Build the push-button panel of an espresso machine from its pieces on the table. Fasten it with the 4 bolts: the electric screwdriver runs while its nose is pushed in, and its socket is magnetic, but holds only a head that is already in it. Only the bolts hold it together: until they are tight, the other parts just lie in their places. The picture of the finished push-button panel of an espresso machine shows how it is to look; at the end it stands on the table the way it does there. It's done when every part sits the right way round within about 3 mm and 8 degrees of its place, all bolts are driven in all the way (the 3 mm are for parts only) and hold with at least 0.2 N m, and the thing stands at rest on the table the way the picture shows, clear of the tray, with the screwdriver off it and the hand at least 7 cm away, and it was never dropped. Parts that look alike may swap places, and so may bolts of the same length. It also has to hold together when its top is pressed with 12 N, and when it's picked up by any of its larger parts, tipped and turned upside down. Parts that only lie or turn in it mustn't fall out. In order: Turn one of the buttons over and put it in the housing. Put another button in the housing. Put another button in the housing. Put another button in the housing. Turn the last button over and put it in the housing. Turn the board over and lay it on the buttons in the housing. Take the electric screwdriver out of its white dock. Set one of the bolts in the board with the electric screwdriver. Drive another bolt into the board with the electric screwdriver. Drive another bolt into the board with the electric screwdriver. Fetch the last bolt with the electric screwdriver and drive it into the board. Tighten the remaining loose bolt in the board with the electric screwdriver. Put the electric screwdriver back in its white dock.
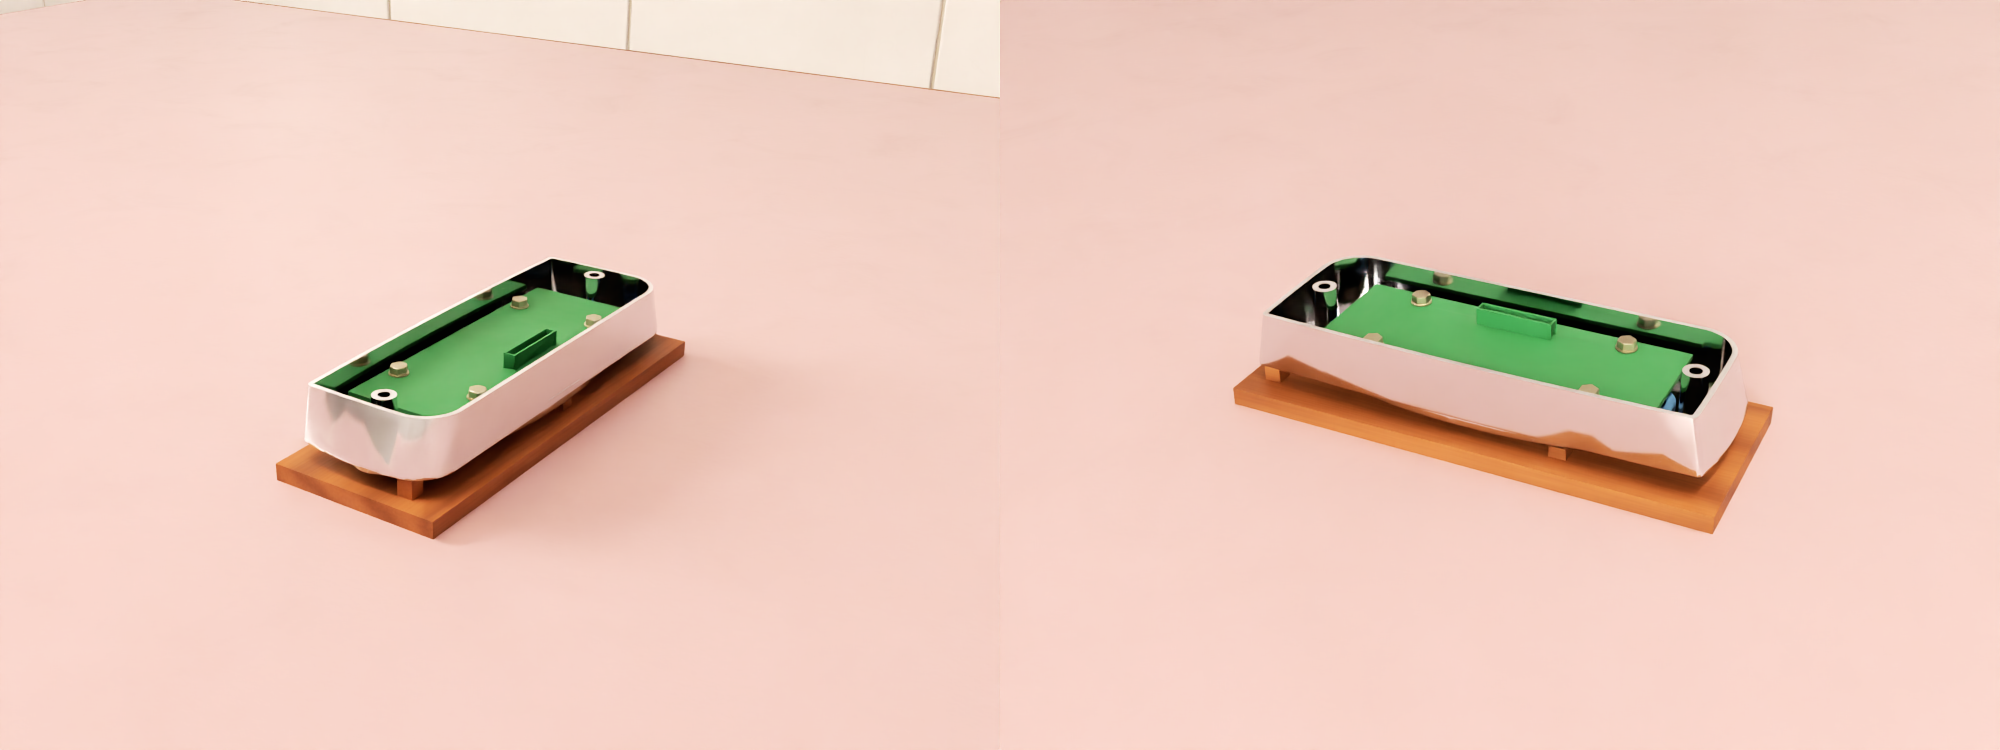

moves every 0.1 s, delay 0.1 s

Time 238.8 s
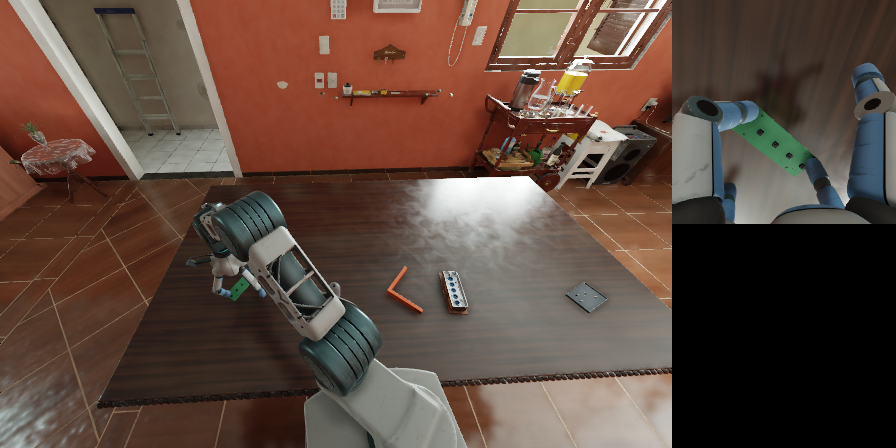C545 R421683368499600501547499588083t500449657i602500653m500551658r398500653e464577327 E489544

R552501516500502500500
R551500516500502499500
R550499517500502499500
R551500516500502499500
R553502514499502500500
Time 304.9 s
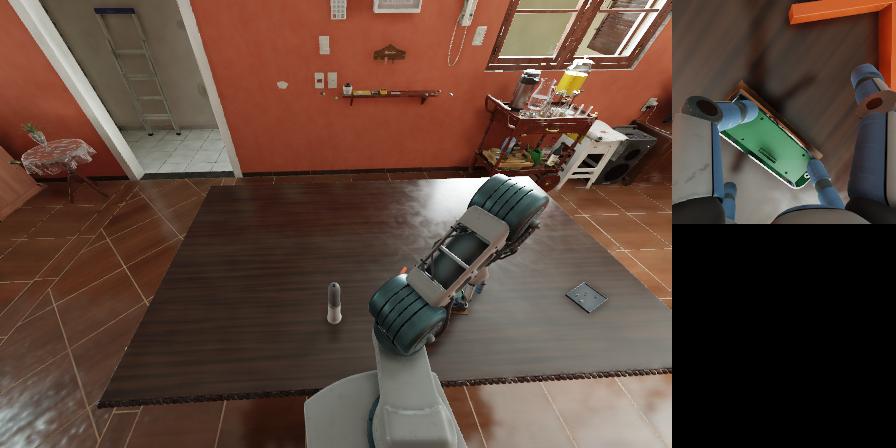C545 R602692369479598504507498600086t500448657i602500653m500553658r398500654e577575336 E489544

R500505499
R500505499499501500500
hold
hold
hold
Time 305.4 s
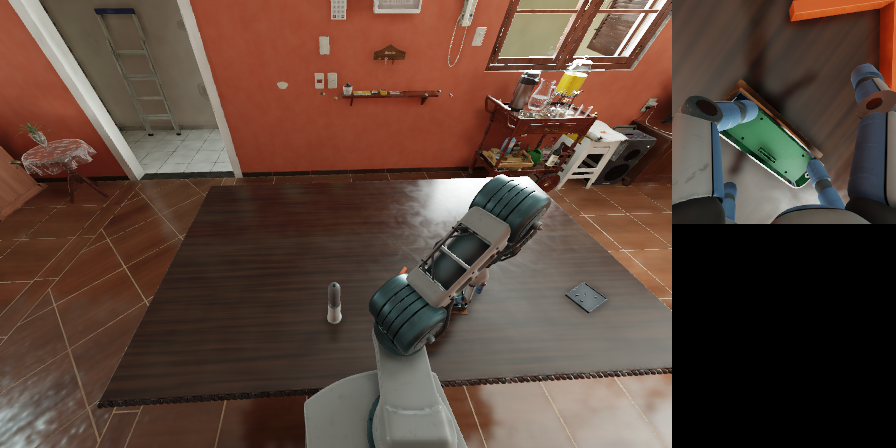C545 R602692369480598506507496600086t500448657i602500653m500553657r398500654e578575336 E489544

hold
hold
hold
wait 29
Rt500504499i504500498m500493499r496500498
Rt500501500i513500493m500498500r487500492
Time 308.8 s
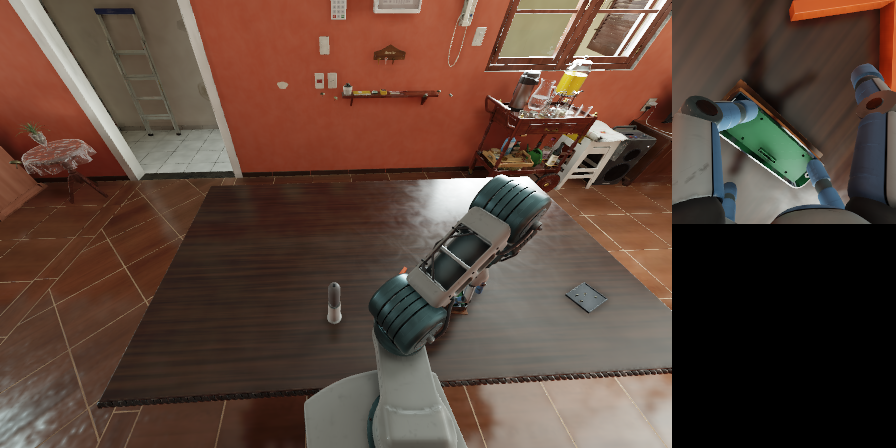C545 R602692369479598506507496600086t500448657i602500653m500553657r398500654e578575336 E489544

Rt500496500i516500490m500502500r486500491
Ri517500487m500503501r486500490
Rt500495500i512500490m500504501r488500490
Rt500498500r491500492
Rt500498500i503500498
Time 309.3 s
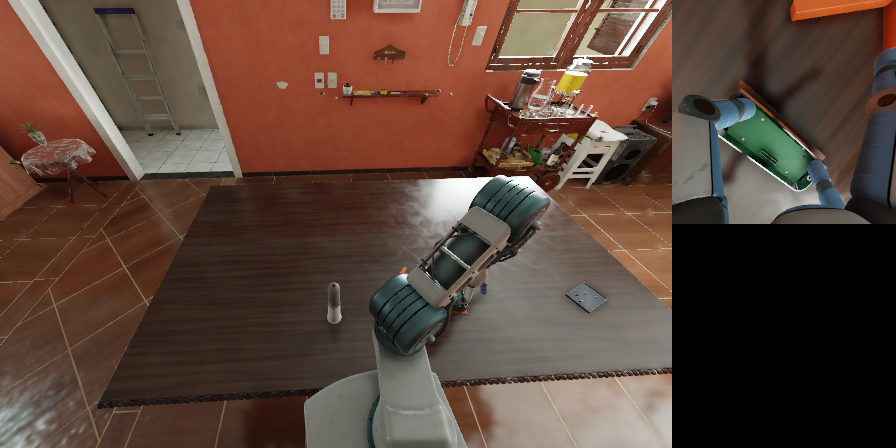C545 R602693368479598504508497600092t500445657i620500641m500555657r382500643e578576336 E489544

Ri502500499
hold
Rt500501500
R500499500
R500498500t500499500m500502500
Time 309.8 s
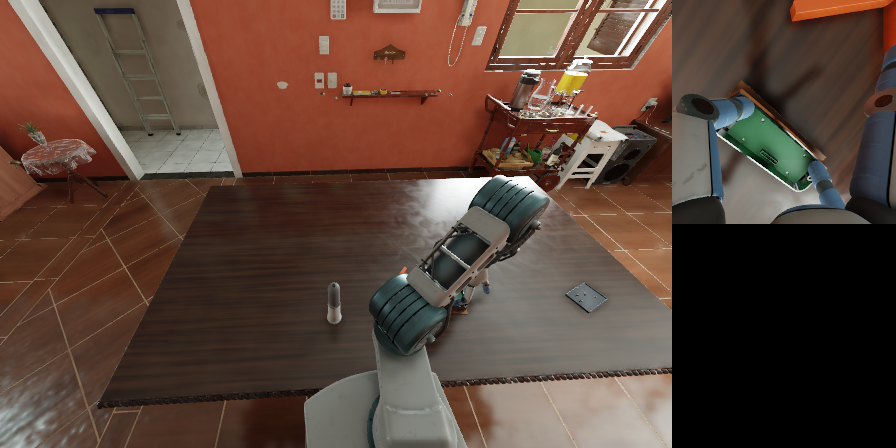C545 R602693368480598504508498600094t500443657i624500638m500557658r376500638e578576336 E489544

R501493501500500499500t500498500
R503486501499500497500
R510482504499500493500
R518483509498500488500
R519486510498500487500
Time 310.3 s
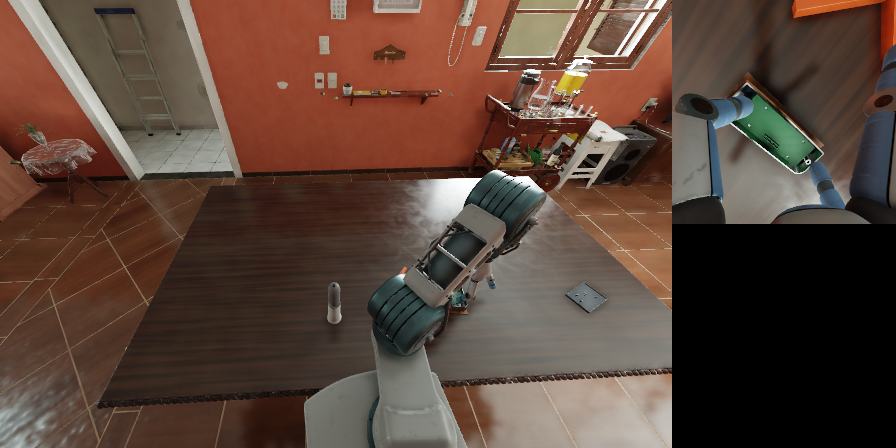C545 R605687369487599503508498600097t500442657i624500638m500558658r376500638e574573336 E489544

R516488509498500489500
R510492505498500493500
hold
hold
R500500500500500499500
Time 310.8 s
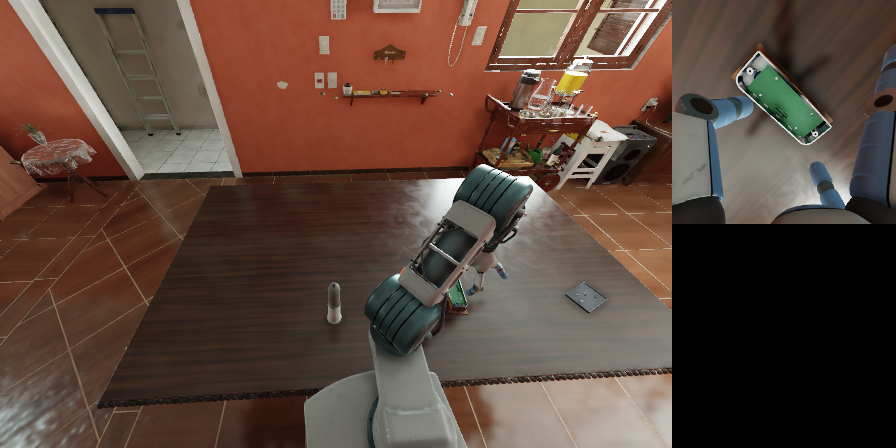C545 R611683372500600500507500600098t500442657i624500638m500558658r376500638e569571337 E489544

hold
hold
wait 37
Rt500505500m500495500
R495504497t500512500m500488500
R490508493t500512500m500488500
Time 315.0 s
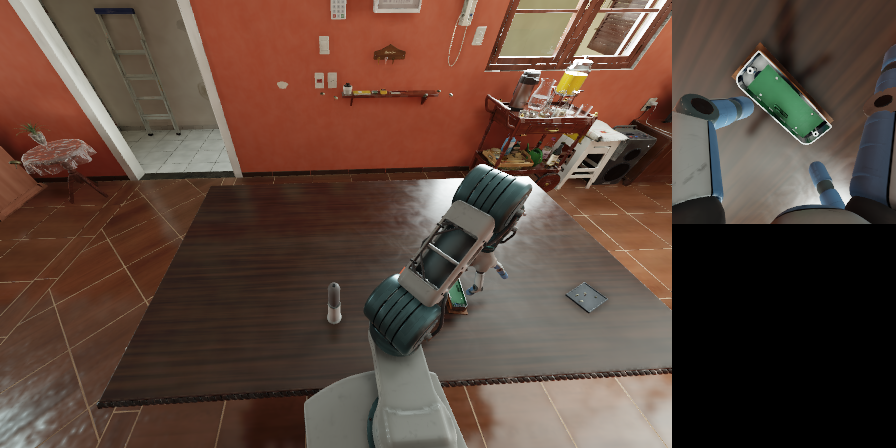C545 R611683372501600500507500600093t500444657i624500638m500556658r376500638e569571338 E489544

R486513490t500512500m500488500
R485516489t500511500m500488500
R488517491t500507499i499500501m500489498r500500501
R493514495t500517495i496500504m500473491r502500502
R497508498t500527489i493500506m500460481r506500505
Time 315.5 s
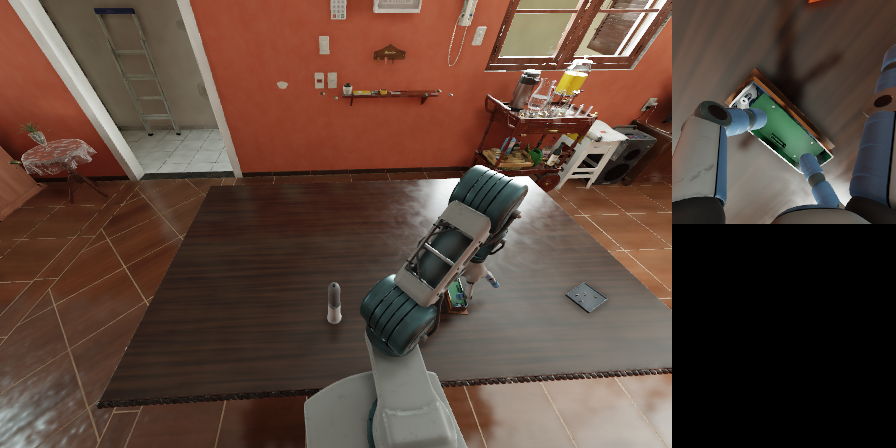C545 R605691368501600500507500600057t500462657i624500638m500538657r376500638e567571337 E489544

Rt500522491i493500506m500469485r507500506
Rt500488505i503500497m500517507r498500498
R500500500
hold
hold
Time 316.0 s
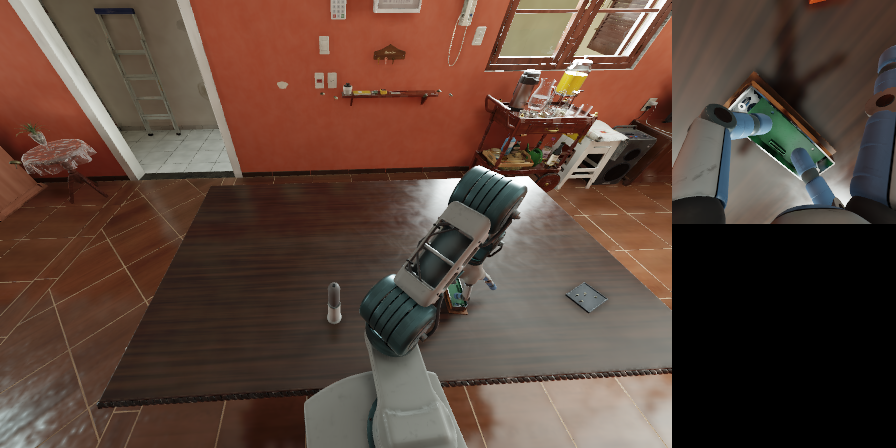C545 R604692368501600500507500600050t500464657i623500639m500533657r377500639e567572338 E489544

R501501500
hold
R500501501
R500501501
R500502501
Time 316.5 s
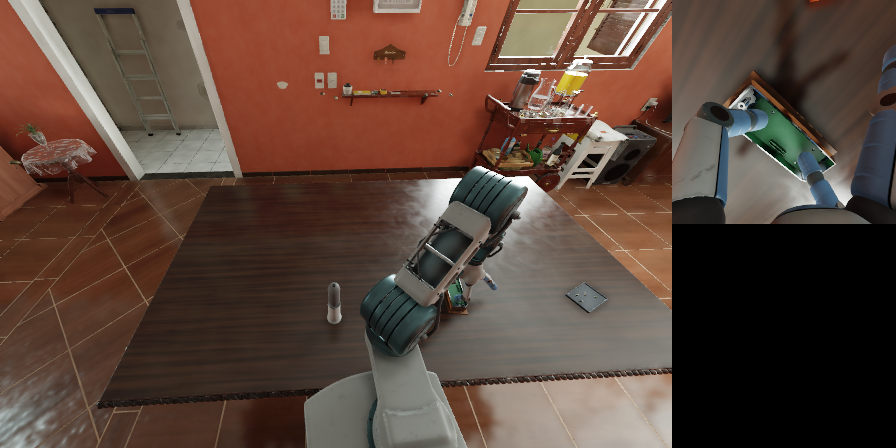C545 R604692368501600500507500600056t500462657i624500638m500537658r376500638e568572338 E489544

R501502500
hold
R500500500
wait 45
R501501500
hold
hold
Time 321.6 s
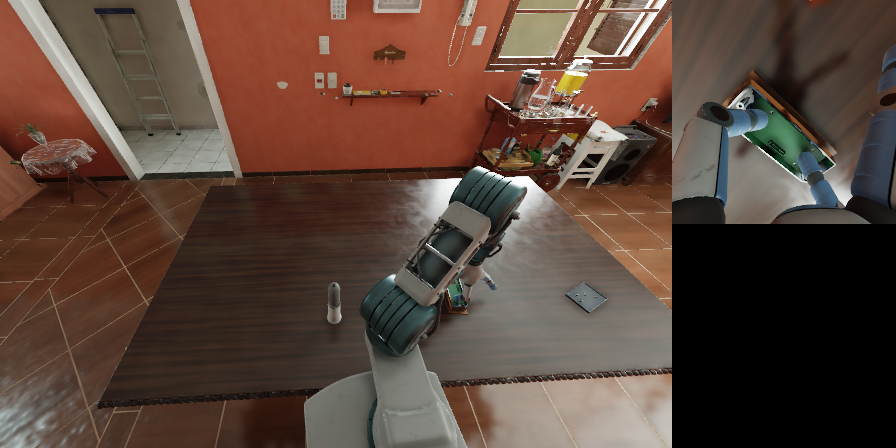C545 R604693368501600500507500600056t500462657i624500638m500537658r376500638e568572338 E489544

hold
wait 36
R500501499
R499501497
R499502497
R499502498
